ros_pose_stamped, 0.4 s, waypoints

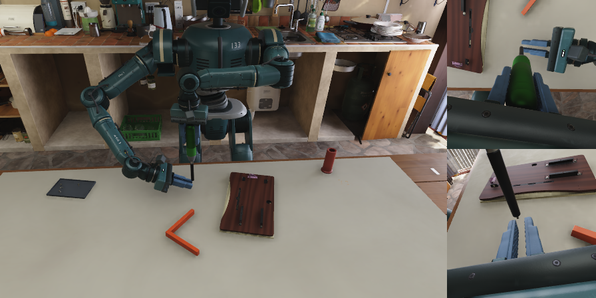R 420 -134 826, 1 92 -40, 100 -1 0, 12. L 419 -120 1013, 0 0 -100, -22 -98 0, 32. Base. Camera 1277 -111 1543, -83 10 -55, 10 99 2
right_pose: {position: {x: 0.4201, y: -0.1338, z: 0.8257}, orientation: {x: -0.596, y: -0.588, z: -0.388, w: 0.385}}
right_gripper: {position: 0.0116}
left_pose: {position: {x: 0.4188, y: -0.1201, z: 1.0131}, orientation: {x: -0.994, y: 0.108, z: 0.001, w: 0.001}}
left_gripper: {position: 0.0325}
base: {forward: 0.0000, left: 0.0000, turn_left: 0.000}

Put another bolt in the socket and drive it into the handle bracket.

right_pose: {position: {x: 0.4207, y: -0.1252, z: 0.8234}, orientation: {x: -0.603, y: -0.597, z: -0.377, w: 0.371}}
left_pose: {position: {x: 0.3875, y: -0.0293, z: 1.0141}, orientation: {x: -0.994, y: 0.109, z: 0.001, w: 0.000}}
left_gripper: {position: 0.0001}
base: {forward: 0.0000, left: 0.0001, turn_left: 0.000}
